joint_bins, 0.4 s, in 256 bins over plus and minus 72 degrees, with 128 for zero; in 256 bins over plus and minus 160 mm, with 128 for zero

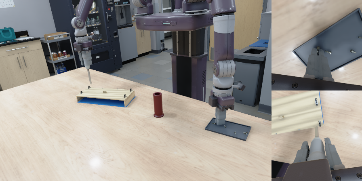R joints 12 32 54 62 1 33 -39, 476 -272 200, 0 1 -100, 43 -90 -1, 35. L joints 47 83 8 80 1 10 -82, 330 477 19, 0 -1 -100, 57 82 -1, 2. Torso joints 857. Base. Camera 1031 804 487, -59 -70 -39, -73 67 -10

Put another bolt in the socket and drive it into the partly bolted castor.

128 128 128 128 128 128 128 0 125 111 131 143 129 126 131 1 128 128 128 128
